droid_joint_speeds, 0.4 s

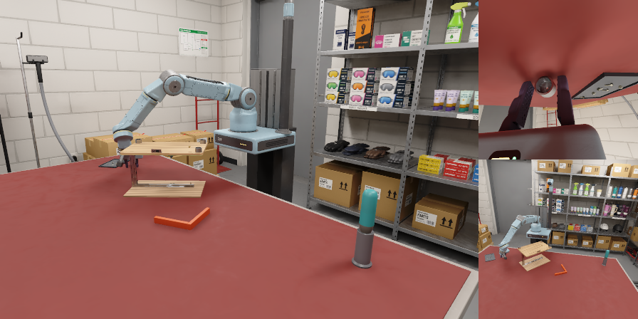R joints 7 73 -19 72 -21 50 99, 609 -257 17, -21 -36 -91, 86 -51 0, 37. Torso joints 589. Base. Camera 1219 1221 450, -66 -71 -26, -73 68 1

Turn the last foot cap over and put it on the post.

[-0.01, -0.01, 0.00, 0.04, 0.01, -0.03, 0.02, 0.55, 0.000, 0.000, 0.000, 0.000]
